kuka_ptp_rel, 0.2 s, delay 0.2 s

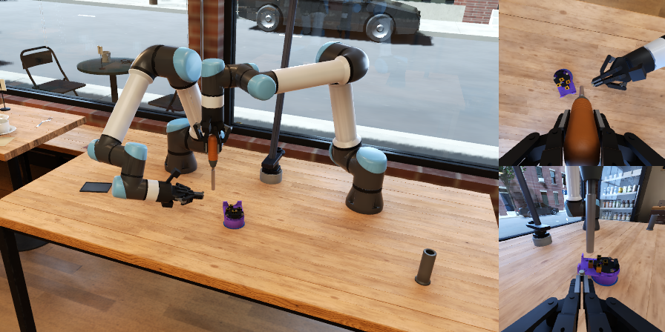R joints -5 28 107 66 47 16, 430 -155 863, -62 74 -26, 77 64 -3, 3. L joints 44 16 78 94 90 54, 406 -101 1060, -1 1 -100, 17 -99 -1, 35. Camera 1699 485 1664, -85 -30 -43, -35 94 4

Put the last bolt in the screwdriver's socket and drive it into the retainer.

R: PTP_REL {A1 0.62, A2 0.24, A3 0.05, A4 -0.14, A5 -0.27, A6 -0.50}
R: GRIP(0.0)
L: GRIP(24.9)
